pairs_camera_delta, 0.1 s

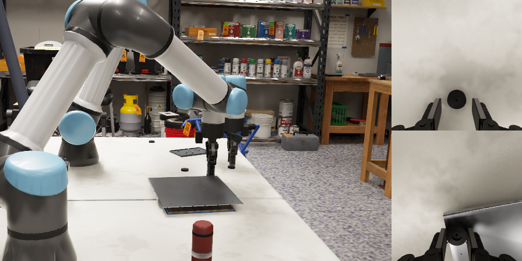R 49 119 1600, -3 98 20, 5 20 -98, 26. L 132 98 1815, -4 98 19, -5 -20 98, 40. Camera 485, 4 -98 -19

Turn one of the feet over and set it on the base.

R: position x=+0 y=+1 z=+0 grip=-10 | L: position x=+1 y=+3 z=+1
